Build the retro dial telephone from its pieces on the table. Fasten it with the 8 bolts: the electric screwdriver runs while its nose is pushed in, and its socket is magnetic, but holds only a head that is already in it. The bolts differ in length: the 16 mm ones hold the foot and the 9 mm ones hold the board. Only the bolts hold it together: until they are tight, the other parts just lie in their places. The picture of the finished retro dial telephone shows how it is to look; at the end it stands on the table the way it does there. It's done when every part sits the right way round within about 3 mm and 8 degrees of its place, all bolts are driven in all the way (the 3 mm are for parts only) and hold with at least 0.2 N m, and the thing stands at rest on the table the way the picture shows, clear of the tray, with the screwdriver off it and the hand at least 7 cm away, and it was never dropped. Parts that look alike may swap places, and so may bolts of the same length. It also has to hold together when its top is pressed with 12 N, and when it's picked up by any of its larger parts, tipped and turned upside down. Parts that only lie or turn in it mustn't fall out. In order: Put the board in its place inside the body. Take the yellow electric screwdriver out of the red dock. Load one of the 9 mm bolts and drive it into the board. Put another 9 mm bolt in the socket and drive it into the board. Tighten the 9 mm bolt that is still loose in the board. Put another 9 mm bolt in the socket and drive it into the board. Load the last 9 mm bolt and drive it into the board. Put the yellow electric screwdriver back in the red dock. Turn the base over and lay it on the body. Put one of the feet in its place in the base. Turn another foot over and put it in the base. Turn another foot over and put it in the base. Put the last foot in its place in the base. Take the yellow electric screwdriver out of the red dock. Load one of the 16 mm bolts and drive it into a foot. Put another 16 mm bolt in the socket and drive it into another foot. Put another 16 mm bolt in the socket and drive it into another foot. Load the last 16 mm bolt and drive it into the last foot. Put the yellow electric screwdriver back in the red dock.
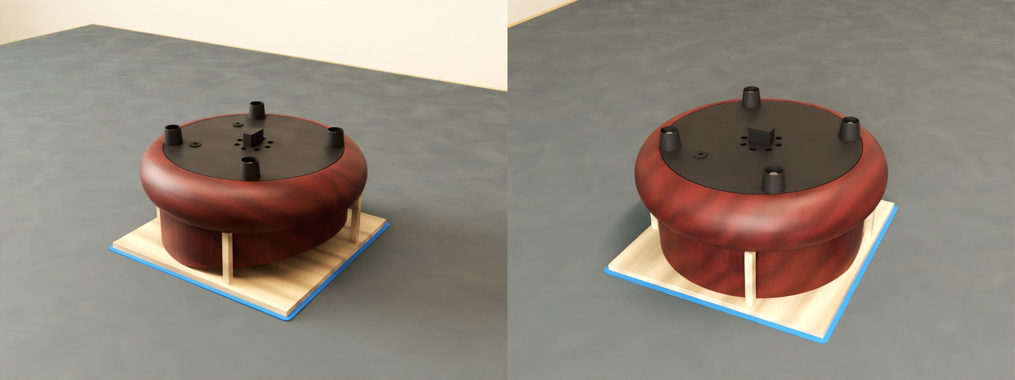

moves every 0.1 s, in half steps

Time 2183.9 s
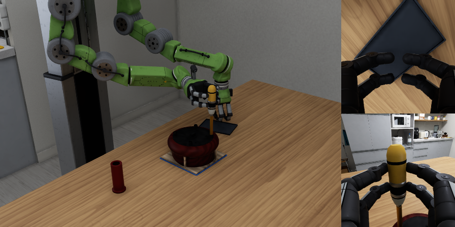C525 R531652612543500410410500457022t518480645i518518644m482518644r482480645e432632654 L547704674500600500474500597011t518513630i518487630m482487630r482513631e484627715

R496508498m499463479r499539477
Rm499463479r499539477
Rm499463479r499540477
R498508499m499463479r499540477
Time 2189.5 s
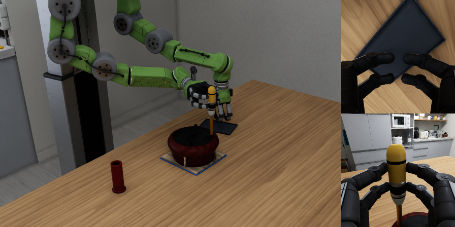C525 R531653612543500410410500457022t519479645i518518644m482518644r482480645e432632654 L547704674500600500474500597011t518513630i518487630m482487630r482513631e484627715

Ri499464479m499463479r499540476
Ri499464479m499463479r499540476
Rm499463479r499540476
Rm499463479r499540476
Rm499463479r499540476
Rm499463479r499540476
Ri499464480m499463479r499540476
Ri499464480m499463479r499540476
Ri499464480m499463479r499540476
Rm499463479r499540476
Rm499463479r499540476
Ri499464480m499463479r499540476
Ri499464480m499463479r499540476
Ri499464480m499463479r499540476
Ri499464480m499463479r499540476
Ri499464480m499463479
Ri499464480m499463479
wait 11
R498506499
R498502499
R498498499
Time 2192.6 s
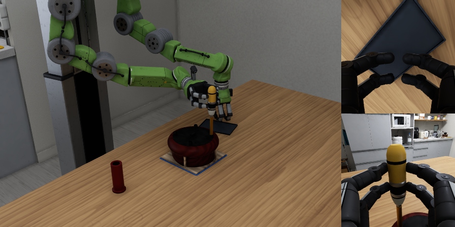C525 R531653612543500410410500457022t519479645i518518644m482518644r482480645e432632654 L547704674500600500474500597011t518513630i518487630m482487630r482513631e484627715

R498496499
R496498500t500527486
R496500500
R498502499
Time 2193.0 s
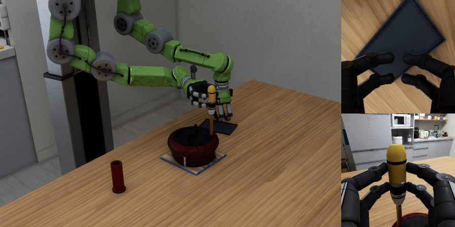C525 R531652612543500410410500457022t519480645i518518644m482518644r482480645e431632654 L547704674500600500474500597011t518513630i518487630m482487630r482513631e484627715

R498506499
R498510499
R498512499
R498512499
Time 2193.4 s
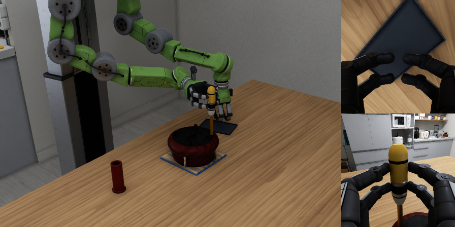C525 R531653612543500410410500457022t519483643i518521647m482522647r482484642e432632654 L547704674500600500474500597011t518513630i518487630m482487630r482513631e484627715

Rt500523489i500459474m500458474r500536480
Rt500520491i500456471m500455471r500533483
Rt499518493i500454470r500531485
Rm500454470
